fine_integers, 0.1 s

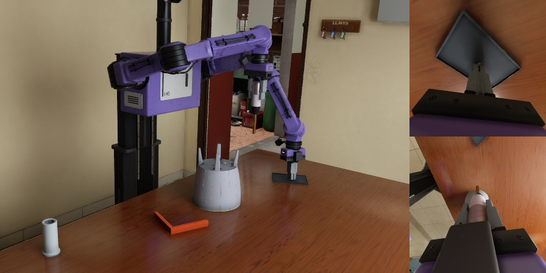R 499 35 377, 0 0 -100, 100 2 0, 36. L 575 246 20, 6 -4 -100, 48 88 0, 3. Base. Camera 1288 -1297 619, -59 77 -26, 79 62 4
49915,3526,37713,21945,22425,-25,3553,57454,24635,1977,7620,29769,-322,250,0,0,0

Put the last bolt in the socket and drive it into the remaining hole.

49886,3528,37835,21950,22432,-26,2486,57469,24640,1757,7623,29765,-318,530,0,2,0
